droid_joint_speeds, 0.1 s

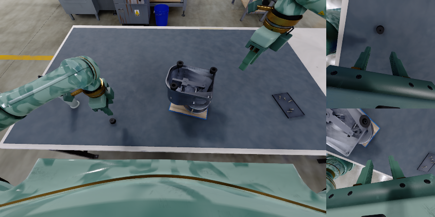R joints 88 54 -71 105 134 -129 56, 472 -281 1051, 0 0 -100, 64 -77 0, 38. L joints 48 52 -56 123 104 -122 24, 377 234 888, 0 0 -100, 98 19 0, 47. Torso joints 339. Base. Head 1 62. Camera 130 1 1355, 46 1 -89, 2 -100 0

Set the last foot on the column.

[0.00, 0.00, 0.00, -0.01, 0.00, 0.00, -0.01, 0.65, -0.56, 0.15, 0.13, -0.14, -0.65, 0.56, -0.63, 0.57, 0.000, 0.000, 0.000, 0.00, 0.00, 0.00]
